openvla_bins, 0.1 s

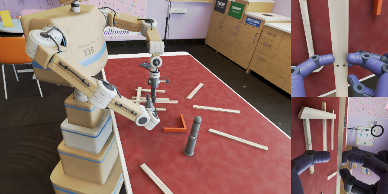R 10 27 1126, -5 -36 93, 5 -93 -36, 26, tips 0 -22 128, 0 20 128. L 43 25 1135, -5 94 35, 6 35 -93, 18, tips 0 19 130, 0 -16 131. Base. Camera 758, 6 -83 -56

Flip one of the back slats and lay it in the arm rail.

128 127 130 128 128 128 0 128 131 127 128 125 126 128 128 128 128 128 128 7 128 128 128 128 128 128 128 128 128
